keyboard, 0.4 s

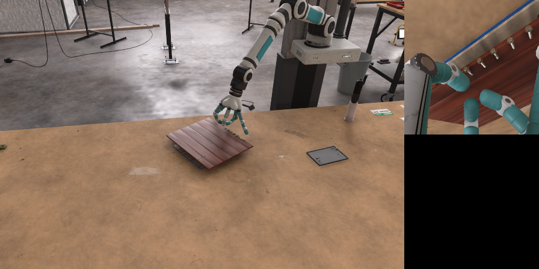R 102 806 1273, -31 91 -26, -72 -41 -56, 19, tips 0 -17 132, 112 -36 130, 10 15 133, -11 14 133, -112 -36 130. Base. Camera 864, 0 56 83, 100 0 0

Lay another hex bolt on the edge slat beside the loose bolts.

> d8 r12 s4 i1 q3 j1 z15 thumb 0 -9 0 middle 5 7 0 ring -5 7 0
